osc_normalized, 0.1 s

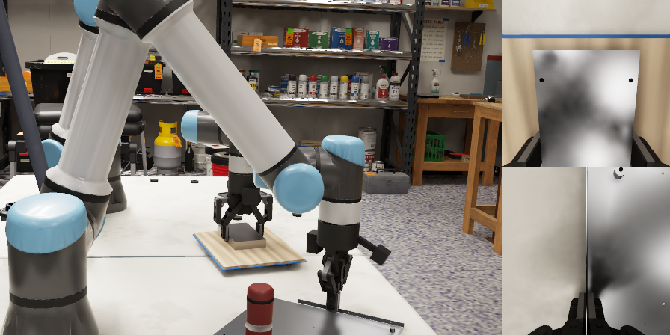R 548 -320 27, 0 0 -100, -57 -82 0, 1. L 423 37 41, 0 0 -100, 98 20 0, 75. Camera 232 -1391 485, 14 97 -19, 99 -13 4

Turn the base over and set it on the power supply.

[0.000, 0.000, 0.000, 0.000, 0.000, 0.000, 1.00, 0.003, 0.004, -0.006, 0.005, -0.005, -0.043, -0.30]
